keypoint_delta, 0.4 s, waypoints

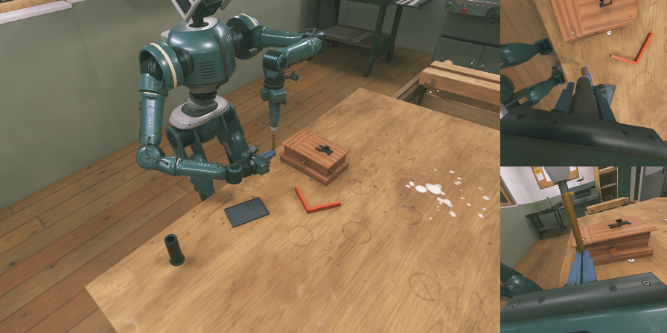R 52 782 1001, 69 14 71, 72 0 -70, 1. L 60 617 1007, -1 100 0, 29 0 -96, 35. Base. Camera 905, -3 65 76, 100 5 0

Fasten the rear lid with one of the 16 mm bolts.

R500499500503497497497497504 L500498501490500533510501466 B500500500
